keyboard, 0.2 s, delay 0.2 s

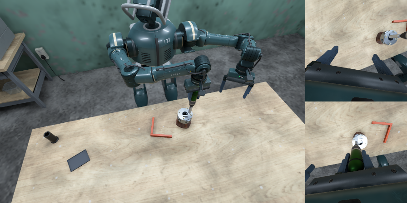R 176 634 494, 0 100 0, -98 0 -20, 34. L 380 639 517, -10 96 -24, -92 0 39, 104. Base. Camera 907, -4 80 60, 100 5 0

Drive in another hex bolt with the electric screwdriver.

R> d1 x34
